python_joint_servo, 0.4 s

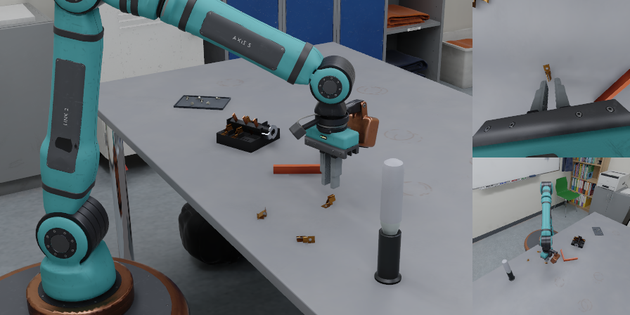R joints 73 4 110 0 65 -55, 238 -585 53, 1 1 -100, 32 95 1, 14. Base. Camera -1161 -1178 764, 79 47 -40, 49 -87 -3
arm.servo_j([1.279, 0.078, 1.929, 0.008, 1.134, -0.956])
arm.gripper.move(0.014)
base.move(0.000, 0.000, 0.000)

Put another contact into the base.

arm.servo_j([1.286, 0.087, 1.929, 0.003, 1.123, -0.953])
